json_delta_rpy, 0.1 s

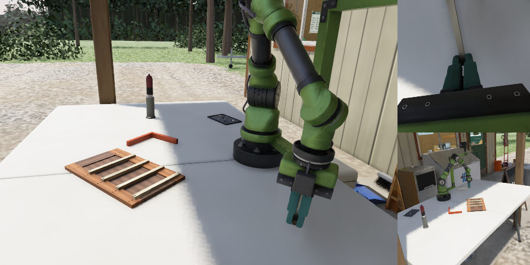R 97 381 49, 5 -6 -100, -76 65 -8, 8. Camera 393 787 382, -22 -92 -33, -97 22 2

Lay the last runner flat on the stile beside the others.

{"arm": {"position": {"x": 23.4, "y": -0.9, "z": 2.3}, "rotation": {"roll": -1.8, "pitch": -1.1, "yaw": -0.5}, "grip": 0.00}}
